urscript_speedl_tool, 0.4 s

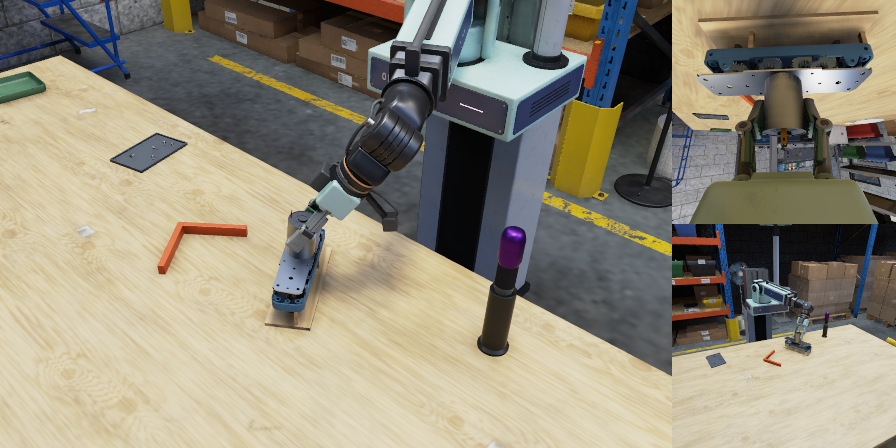R -57 643 878, -60 79 10, -16 1 -99, 47. Base. Camera 753, 0 58 81, 100 0 0

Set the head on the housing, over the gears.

speedl(in_tool([0.010, 0.000, 0.008, -0.02, -0.01, 0.01]), a=5)
rq_move(156)
set_base([0.000, 0.000, 0.000])
